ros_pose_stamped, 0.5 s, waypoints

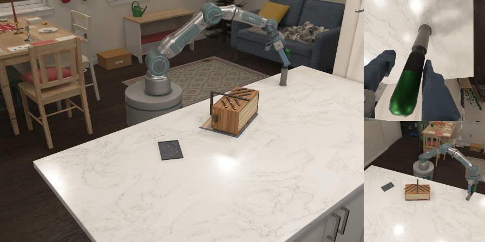R 709 422 910, 47 12 -87, -25 97 0, 62. Base. Camera 892 -1870 1674, -31 83 -47, 94 35 -1
pose: {position: {x: 0.7087, y: 0.4220, z: 0.9100}, orientation: {x: -0.121, y: 0.960, z: 0.030, w: 0.251}}
gripper: {position: 0.0618}
base: {forward: 0.0000, left: 0.0000, turn_left: 0.000}

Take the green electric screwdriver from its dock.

pose: {position: {x: 0.7090, y: 0.4222, z: 0.9096}, orientation: {x: -0.121, y: 0.960, z: 0.031, w: 0.252}}
gripper: {position: 0.0000}
